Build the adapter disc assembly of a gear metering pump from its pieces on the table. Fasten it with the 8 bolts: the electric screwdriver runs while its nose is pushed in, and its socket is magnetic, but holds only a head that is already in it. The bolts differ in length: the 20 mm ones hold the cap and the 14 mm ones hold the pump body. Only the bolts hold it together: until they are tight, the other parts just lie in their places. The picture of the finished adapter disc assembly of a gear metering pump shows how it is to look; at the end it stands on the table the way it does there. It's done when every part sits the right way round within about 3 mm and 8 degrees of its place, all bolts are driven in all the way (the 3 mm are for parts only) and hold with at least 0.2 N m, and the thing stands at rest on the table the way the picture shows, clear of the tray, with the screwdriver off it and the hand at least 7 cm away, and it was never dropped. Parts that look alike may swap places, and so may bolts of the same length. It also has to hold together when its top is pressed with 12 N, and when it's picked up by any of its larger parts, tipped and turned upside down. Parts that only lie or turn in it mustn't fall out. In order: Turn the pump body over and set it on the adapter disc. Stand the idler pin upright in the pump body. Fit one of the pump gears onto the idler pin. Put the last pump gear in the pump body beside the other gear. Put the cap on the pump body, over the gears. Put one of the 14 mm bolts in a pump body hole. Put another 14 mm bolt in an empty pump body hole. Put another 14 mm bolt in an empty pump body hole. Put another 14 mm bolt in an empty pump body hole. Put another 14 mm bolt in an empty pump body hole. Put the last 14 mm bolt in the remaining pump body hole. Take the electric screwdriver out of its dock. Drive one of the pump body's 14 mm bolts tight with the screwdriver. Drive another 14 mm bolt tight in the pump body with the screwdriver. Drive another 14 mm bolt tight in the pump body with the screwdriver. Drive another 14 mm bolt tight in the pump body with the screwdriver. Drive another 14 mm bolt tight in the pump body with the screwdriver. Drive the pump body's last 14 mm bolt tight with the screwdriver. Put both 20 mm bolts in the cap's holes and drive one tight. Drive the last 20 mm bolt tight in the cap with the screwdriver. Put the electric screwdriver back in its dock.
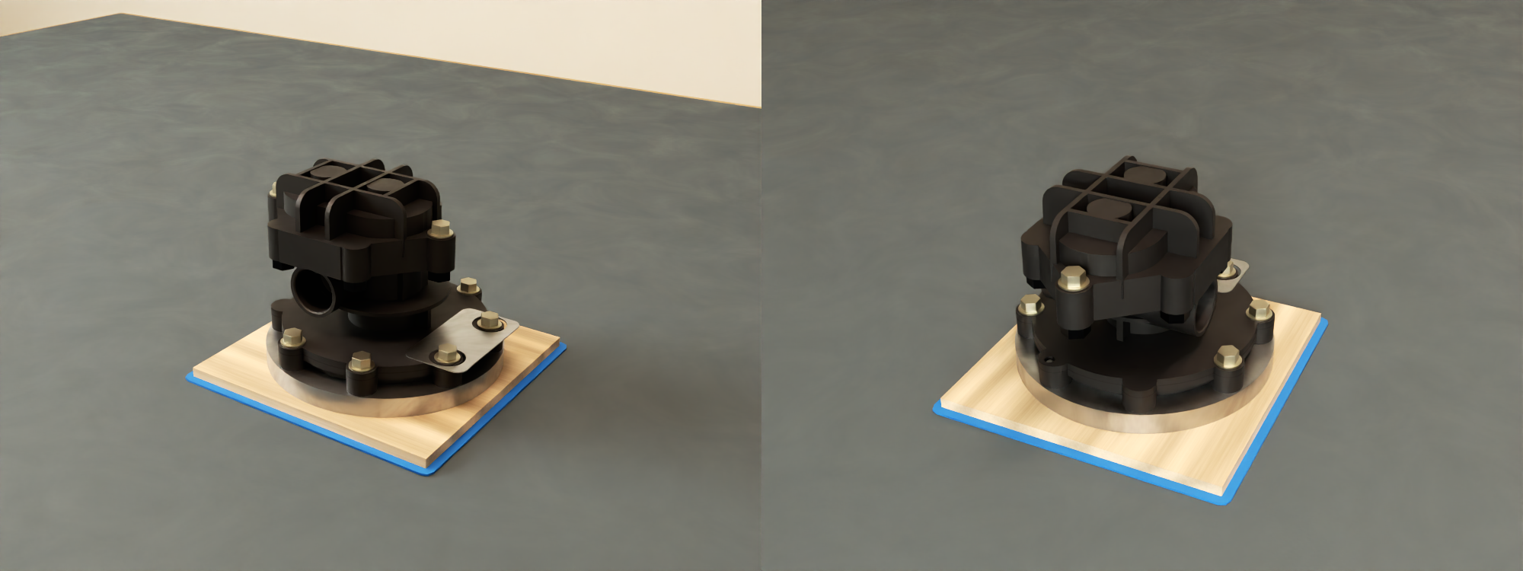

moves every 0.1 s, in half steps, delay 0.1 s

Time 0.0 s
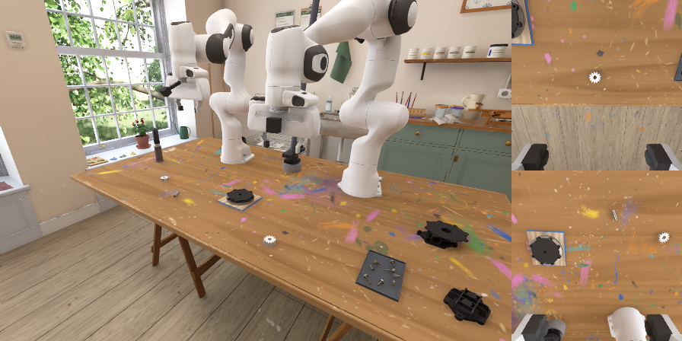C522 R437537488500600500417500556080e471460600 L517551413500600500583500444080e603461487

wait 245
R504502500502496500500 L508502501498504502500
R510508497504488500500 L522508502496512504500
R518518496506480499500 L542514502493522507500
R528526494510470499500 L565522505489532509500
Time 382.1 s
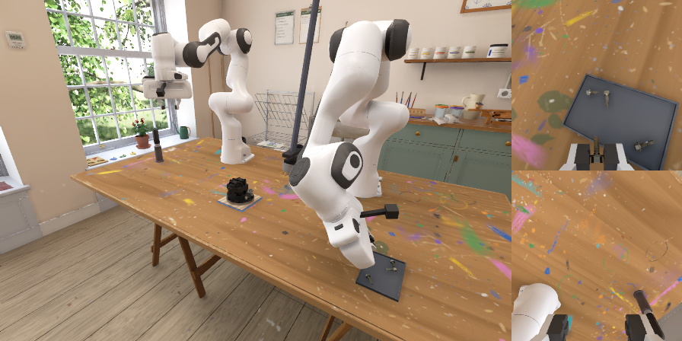C522 R406540526500600500400500498047e469464625 L573604381570571503477527406010e581483451

L422488545538538503500
L422488545536538503500
L422488545536538503500
L422488549536538503500
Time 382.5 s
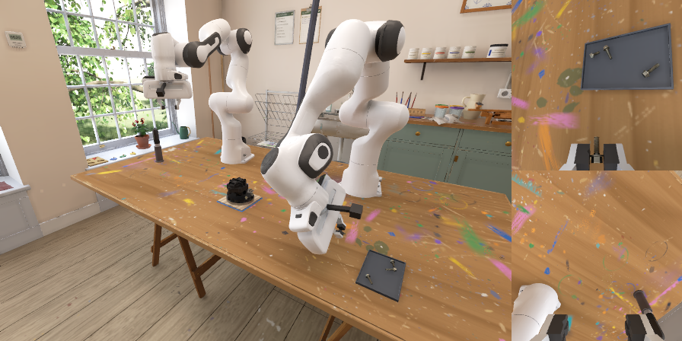C522 R406540526500600500400500498047e469464626 L557602390569572503452549428010e579482454

L424490551536538503500
L424490549536538503500
L424490549537538505500
L426490548537540505500
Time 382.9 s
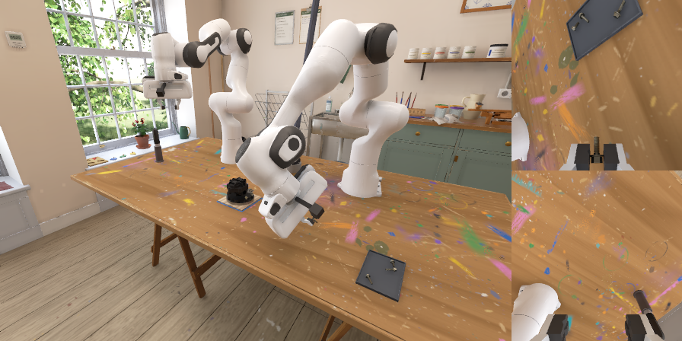C522 R406540526500600500400500498047e469464626 L540599400569573503434564460010e575483456

L426490550537540505500
L425492557536540503500
L427492558534540503500
L429494560535540505500
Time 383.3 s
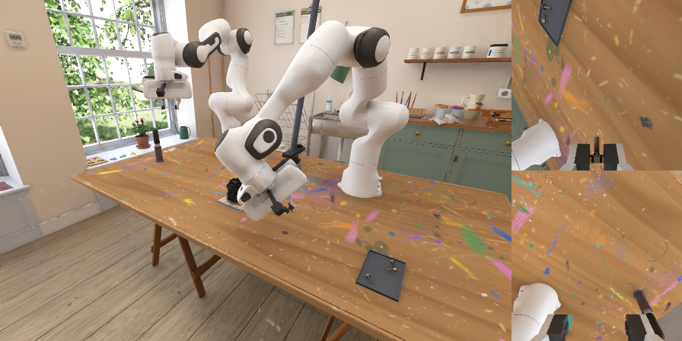C522 R406540526500600500400500498047e469464626 L526597410567574502426567495010e572484458

L433492558535538505500
L433490558535540505500
L435490558533542505500
L437492558533542505500
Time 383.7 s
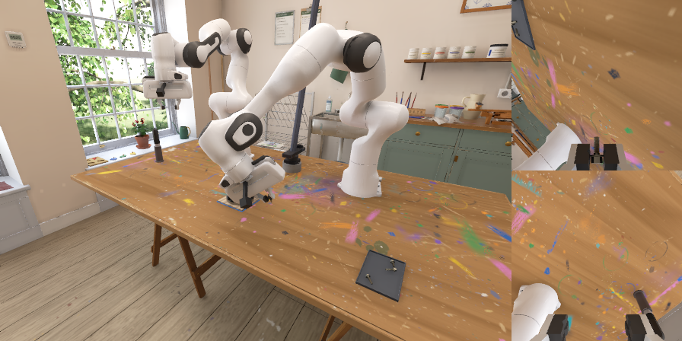C522 R406540526500600500400500498047e469464626 L510595424564577501429559539010e568486459

L439494559533542505500
L439492561531542505500
L439494563531544505500
L439494563529544506500
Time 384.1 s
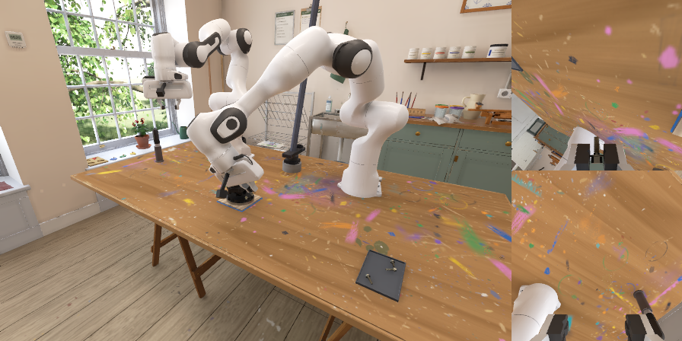C522 R406540526500600500400500498047e469464626 L498594435562579500442546568010e564489460

L443498563529544506500
L445496567526546504500
L452496570524548504500
L456498574522548504500
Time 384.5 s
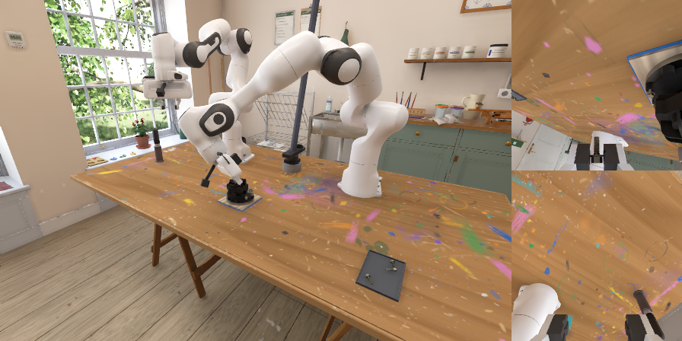C522 R406540526500600500400500498047e469464626 L485593450558582496473524593010e559493462

L462502573522548504500
L466504575520550502500
L470506575518550502500
L475508578516550501500
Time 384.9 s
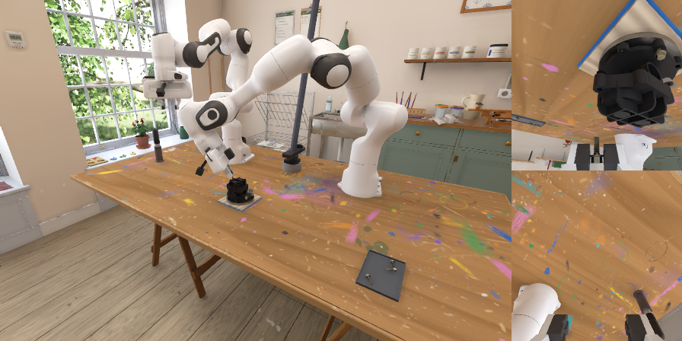C522 R406540526500600500400500498047e469464626 L477593466553584488508509599010e556494466

L481514580514550499500
L483518584512550499500
L492532573510546497500
L503548554508536497500
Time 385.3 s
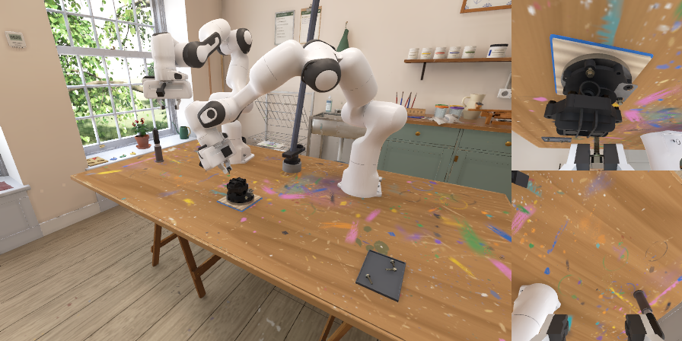C522 R406540526500600500400500498047e469464626 L472596483547585478544498590010e552496471

L514560529506524497500
L521562508504512500500
L522556494
L519544490
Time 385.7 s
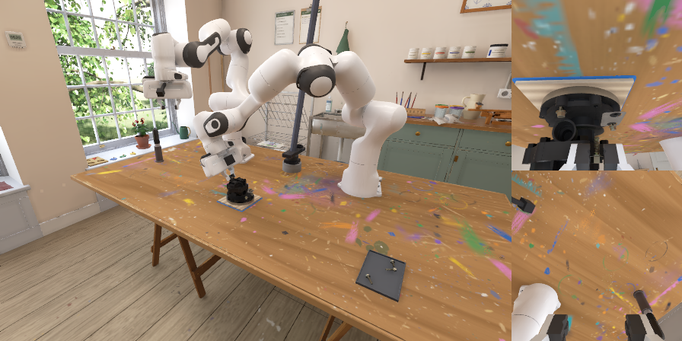C522 R406540526500600500400500498047e469464626 L475608488545585474557495582010e549500472

L511528493500500500500
L504512496
hold
hold
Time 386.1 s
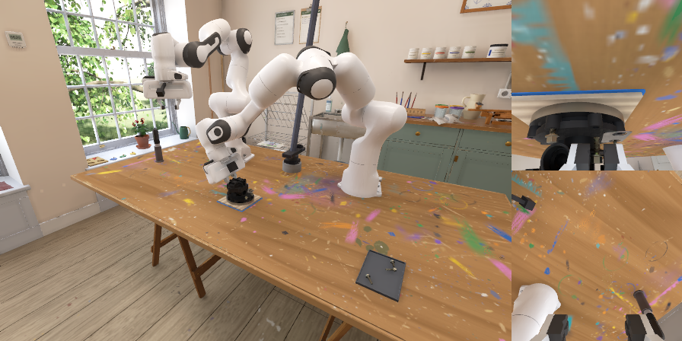C522 R406540526500600500400500498047e469464626 L477614487545585474557495582010e549502470

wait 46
L500502500
L500510502
L498514502498498500500
L498510502
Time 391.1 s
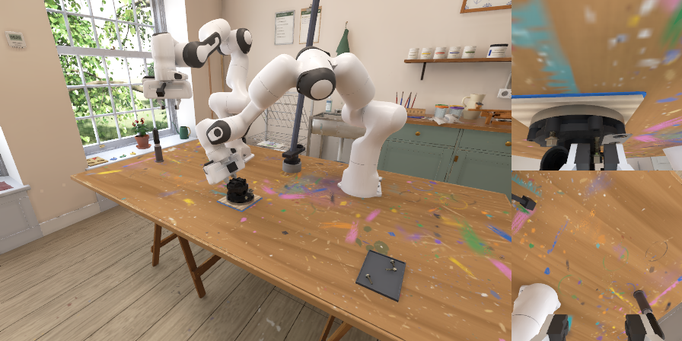C522 R406540526500600500400500498047e469464626 L477614487545585474557495582010e549502470

L500504500
hold
L500502500
L498502498
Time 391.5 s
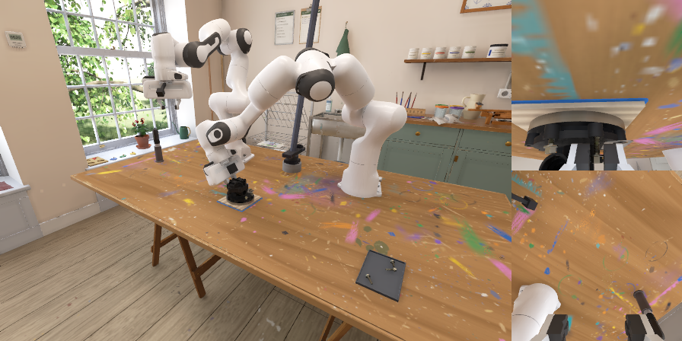C522 R406540526500600500400500498047e469464626 L477616487545585474557496582010e548503470

hold
L500500498
L502500498
L504500500
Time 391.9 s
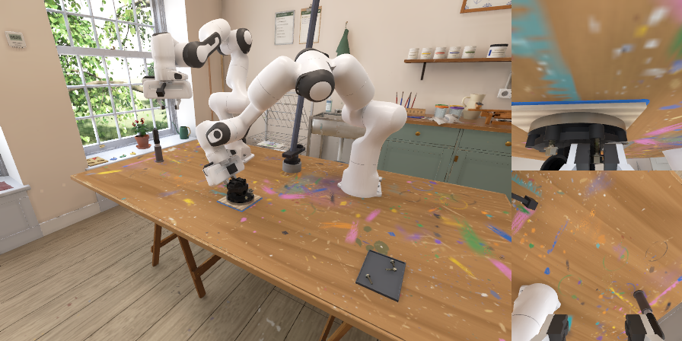C522 R406540526500600500400500498047e469464626 L477616487545585474557496582010e548503470

L504500502
L502500504
L501500506
L498500504
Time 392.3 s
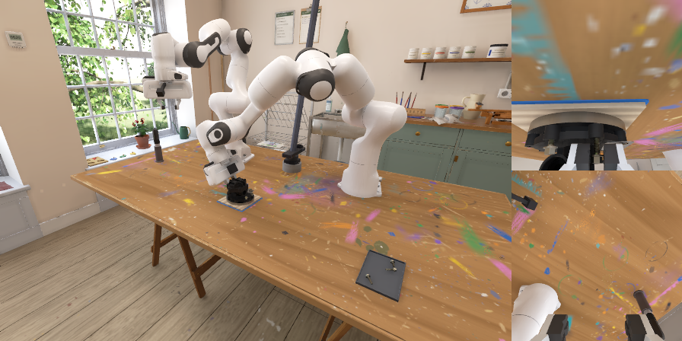C522 R406540526500600500400500498047e469464626 L477616487545585473557496582010e548503470

L498502502
hold
L500500502
L500502502
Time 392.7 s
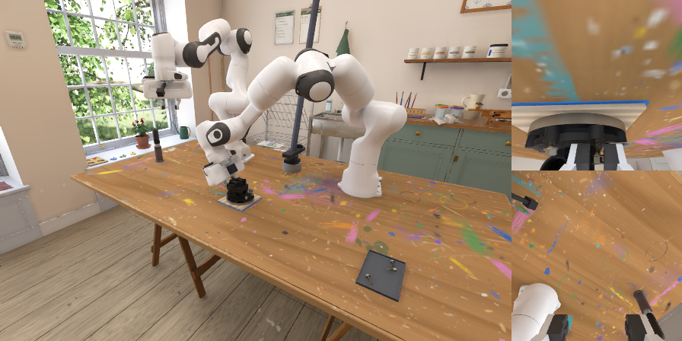C522 R406540526500600500400500498047e469464626 L477616487545585473557496582010e548504470

hold
hold
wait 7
L500500500500500500514
L500500500500500500506
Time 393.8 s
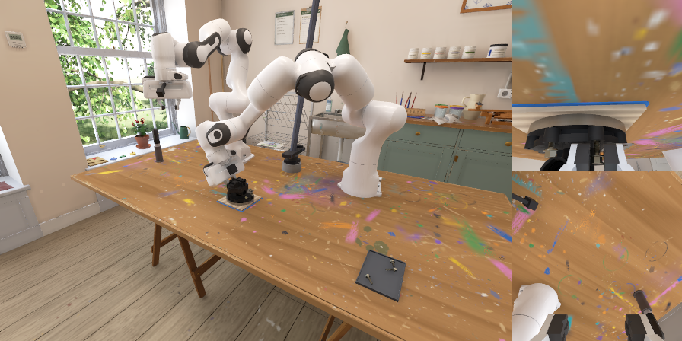C522 R406540526500600500400500498047e469464626 L477616487545585473557496582010e548504470

hold
L500500500
hold
hold
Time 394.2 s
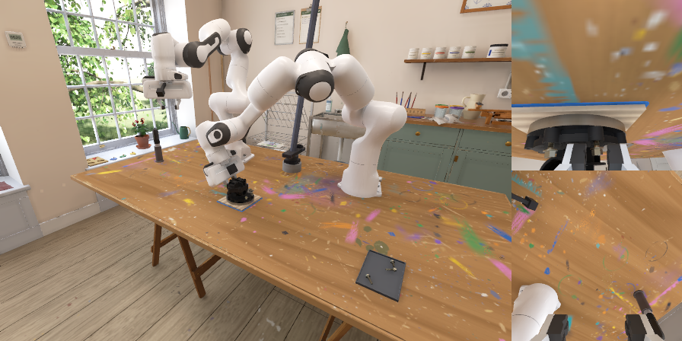C522 R406540526500600500400500498047e469464626 L477616487545585473557496582016e548504470

hold
hold
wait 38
L498492502
L495478506
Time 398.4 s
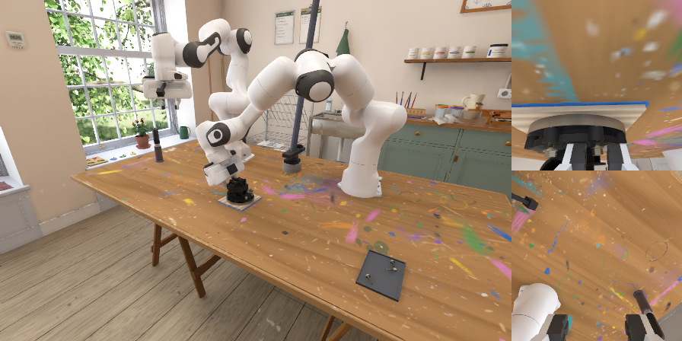C522 R406540526500600500400500498047e469464626 L477616487545585473557496582016e548504470

L487458509
L483440509
L488430501500494504500
L507428487497488508500
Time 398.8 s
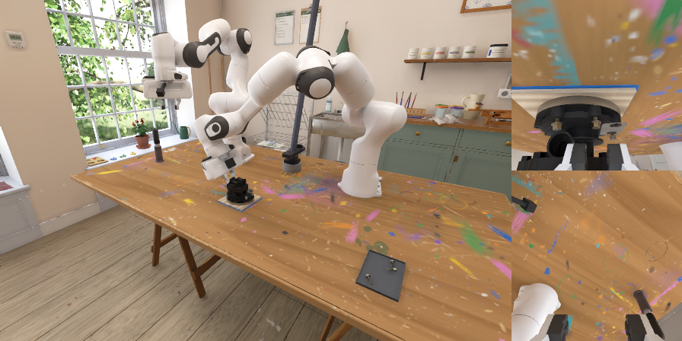C522 R406540526500600500400500498047e469464626 L475608489545585474557496582016e549501472

L534438469495478514500
L556454453494470521500
L571468436494464525503
L578476429494464525500
